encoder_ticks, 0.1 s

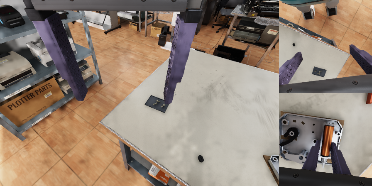R joints 102 111 -118 114 78 -79 100, 243 -538 811, -4 -3 -100, -100 7 4, 27. L joints 119 17 -71 102 -56 108 -85, 304 34 1167, 0 0 -100, 0 100 0, 128. Torso joints 345. Base. Camera 152 3 1317, 71 3 -70, 4 -100 0
3211,3307,708,3342,2931,1145,3182,27,3399,2247,1239,3206,1416,3281,1078,128,345,0,0,2048

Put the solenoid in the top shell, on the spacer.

3209,3312,709,3346,2930,1147,3181,0,3399,2248,1239,3207,1416,3280,1078,128,345,0,0,2048
